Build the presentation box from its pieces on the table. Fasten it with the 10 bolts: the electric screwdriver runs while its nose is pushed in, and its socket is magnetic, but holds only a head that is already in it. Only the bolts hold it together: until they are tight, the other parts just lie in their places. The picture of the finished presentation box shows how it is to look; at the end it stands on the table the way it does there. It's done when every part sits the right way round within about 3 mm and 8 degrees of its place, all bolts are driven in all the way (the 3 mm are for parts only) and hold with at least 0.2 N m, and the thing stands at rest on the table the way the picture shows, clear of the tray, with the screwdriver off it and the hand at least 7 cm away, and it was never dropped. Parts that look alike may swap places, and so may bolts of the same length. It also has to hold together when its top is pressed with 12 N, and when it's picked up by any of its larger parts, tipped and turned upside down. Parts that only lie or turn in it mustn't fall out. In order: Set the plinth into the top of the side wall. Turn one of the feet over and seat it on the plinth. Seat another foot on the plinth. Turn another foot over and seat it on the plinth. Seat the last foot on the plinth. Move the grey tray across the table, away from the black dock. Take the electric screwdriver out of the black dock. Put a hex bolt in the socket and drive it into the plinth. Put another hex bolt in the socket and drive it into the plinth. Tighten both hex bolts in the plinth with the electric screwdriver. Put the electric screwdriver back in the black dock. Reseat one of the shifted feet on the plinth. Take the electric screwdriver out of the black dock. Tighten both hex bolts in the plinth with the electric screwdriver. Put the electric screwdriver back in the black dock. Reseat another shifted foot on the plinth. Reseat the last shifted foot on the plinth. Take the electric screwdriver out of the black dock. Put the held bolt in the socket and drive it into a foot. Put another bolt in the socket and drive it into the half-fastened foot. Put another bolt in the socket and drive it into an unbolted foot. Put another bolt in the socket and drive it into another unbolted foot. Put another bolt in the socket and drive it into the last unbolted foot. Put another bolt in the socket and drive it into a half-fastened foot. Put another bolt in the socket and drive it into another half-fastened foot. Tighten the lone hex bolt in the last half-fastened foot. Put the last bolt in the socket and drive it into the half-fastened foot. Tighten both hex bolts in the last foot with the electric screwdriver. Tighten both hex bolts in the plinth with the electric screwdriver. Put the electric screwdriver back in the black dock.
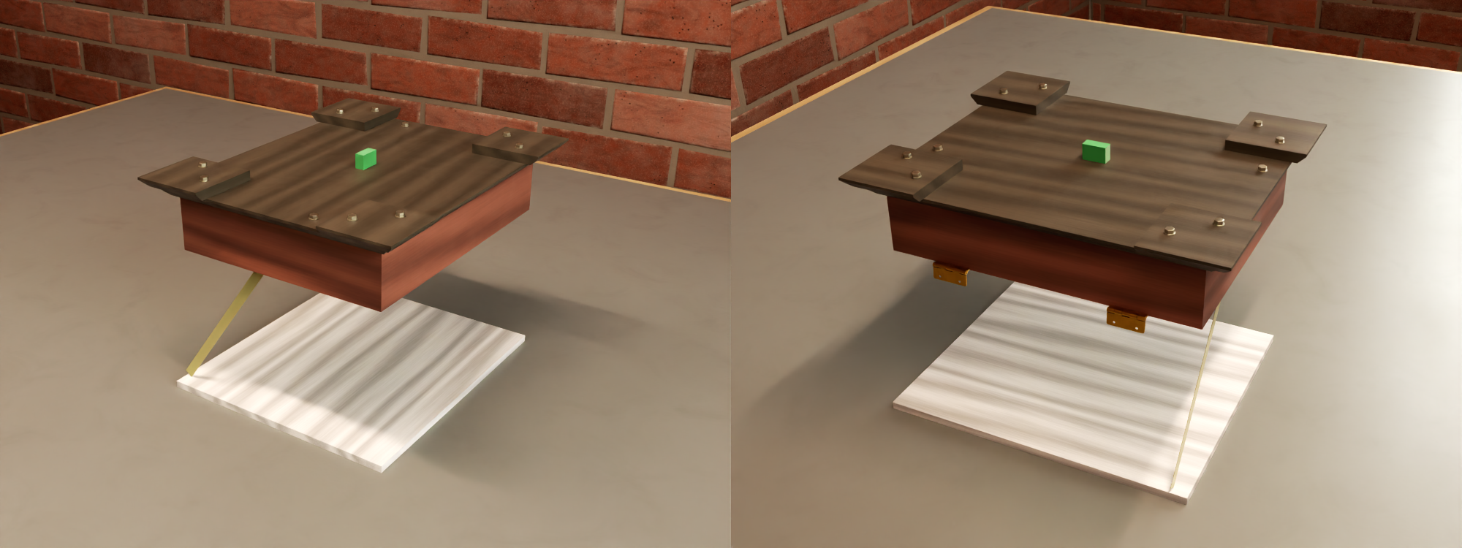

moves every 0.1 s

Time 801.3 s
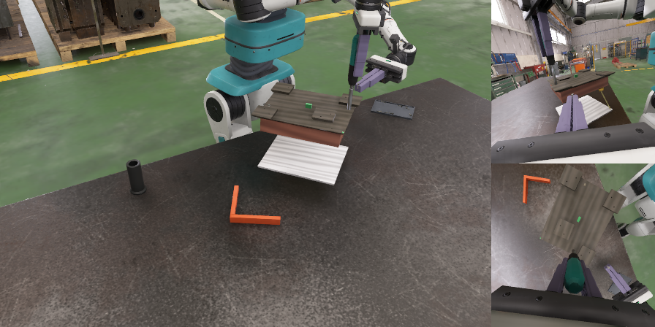C537 R577628524500600500507500600027e504577512 L588657558427514434433501574002e626633676

hold
hold
hold
hold
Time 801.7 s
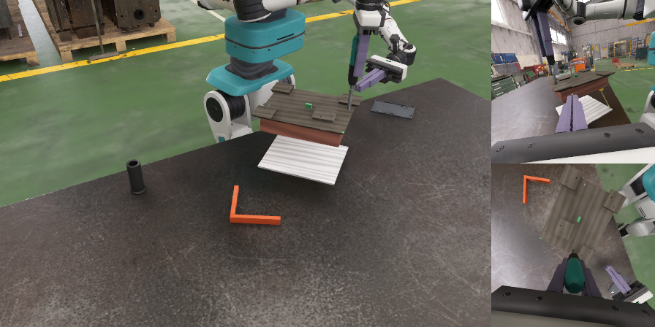C537 R577628524500600500507500600027e504577512 L588657558427514434433501574002e626633676

hold
hold
hold
R499499501500501500500
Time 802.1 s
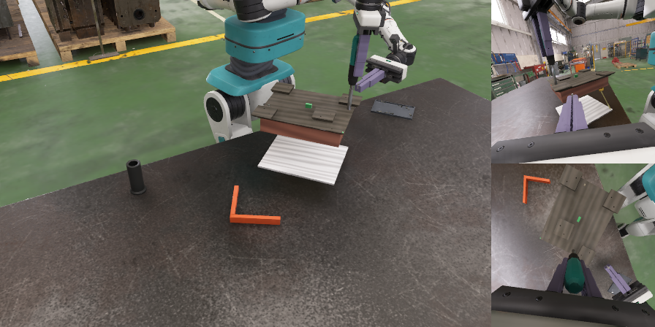C537 R577628524499600500508500600027e504577512 L588657558427514434433501574002e626633676

R500499500500515500500
R501498499500535501500
R501498498501547500500e499494500
R499498498500549500500
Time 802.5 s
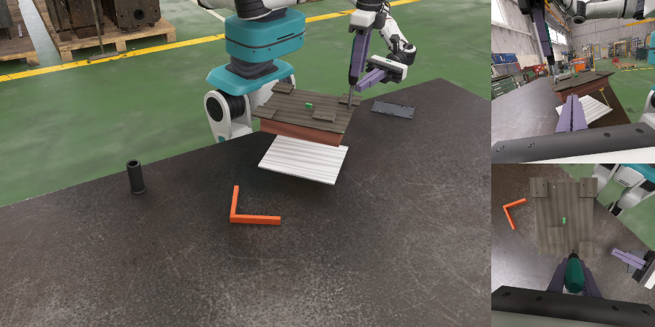C537 R577628523499600501558500581027e504575512 L589657558427514434433501574002e626632676

R499499499500549499500
R499499499500550500500
R498499500500550500500
R497500500500549499500
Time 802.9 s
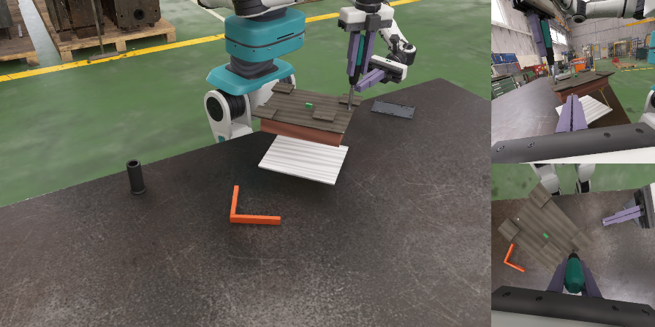C537 R576628522499600500598501519027e503574512 L588657558427514434433501574002e626632676

R497500501500549499500
R498500501501550499500
R498500501501550500500
R498500502500550500500e496494500
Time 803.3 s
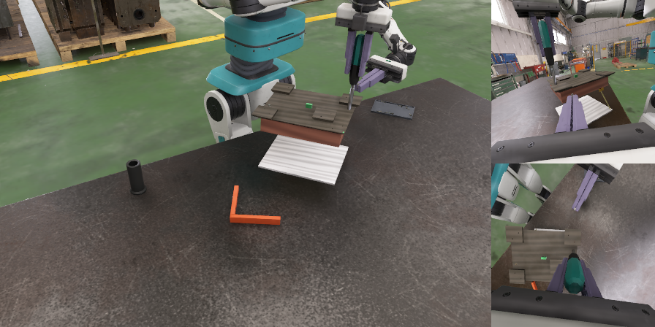C537 R575628522500600500584500446027e501573511 L588657558427514434433501574002e626632676

R498500502500549500500
R497500502500549499500
R498500502500550499500
R499500503500550500500
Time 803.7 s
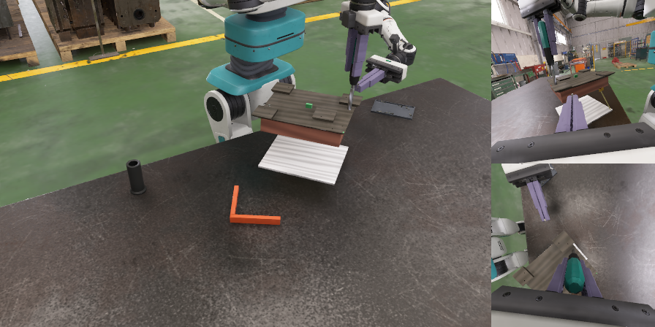C537 R573628523501600500524499403027e500571511 L588657558427514434433501574002e626632676

R500500502501550500500
R500500503501550500500e500492502
R501500503500550500500
R501500503500549501500
